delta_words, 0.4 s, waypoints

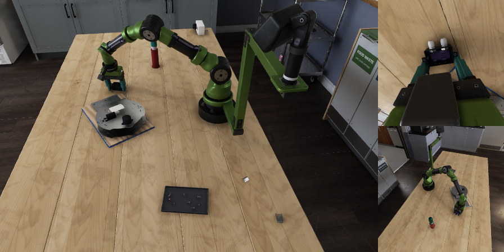R -367 747 1159, 2 99 14, 99 0 -14, 64. Camera 765, 0 65 76, 100 0 0

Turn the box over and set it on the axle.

R up 29 away 3
